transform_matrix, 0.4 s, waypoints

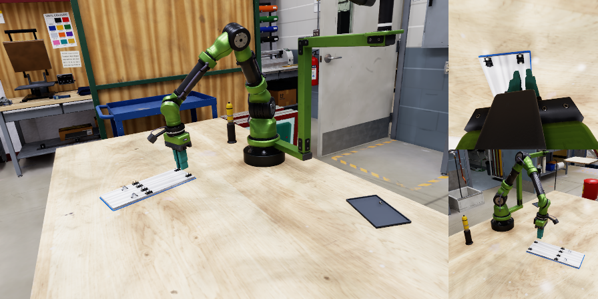R 348 2 63, -7 -3 -100, -32 95 -1, 13. Camera 621 1013 473, -38 -86 -33, -90 43 -8
matrix: -0.944 -0.324 -0.068 0.348 -0.323 0.946 -0.034 0.002 0.075 -0.010 -0.997 0.063; gripper: 0.013

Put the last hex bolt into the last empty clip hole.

matrix: -0.718 -0.693 -0.066 0.333 -0.689 0.721 -0.076 0.066 0.100 -0.009 -0.995 0.065; gripper: 0.000
